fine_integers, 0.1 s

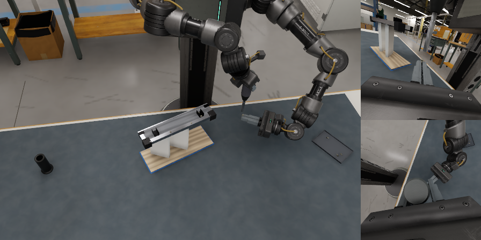R 437 207 294, -37 38 -85, 71 70 1, 37. L 443 224 105, -26 -97 0, -97 26 1, 2. Base. Camera 1267 30 1099, -62 -6 -78, -10 99 1
43656,20744,29362,-10012,-24137,-2989,3728,44321,22376,10452,10223,-13146,10104,160,0,0,0

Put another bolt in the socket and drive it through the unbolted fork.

43609,20737,29503,-10008,-24137,-2998,2720,43860,21242,10936,10150,-13263,10136,0,2,0,-2
